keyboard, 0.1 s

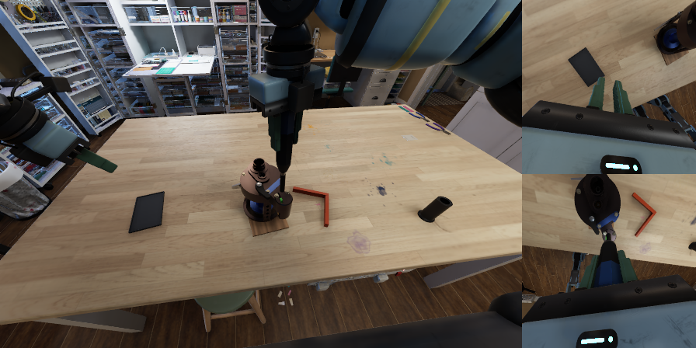R 46 195 290, 6 100 0, 87 -5 50, 32. L -338 252 282, 18 93 33, 88 -1 -48, 17. Base. Head -6 45. Camera 528, 0 71 71, 100 0 0

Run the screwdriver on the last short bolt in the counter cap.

R> d2 r1 l1 x32 L> x1
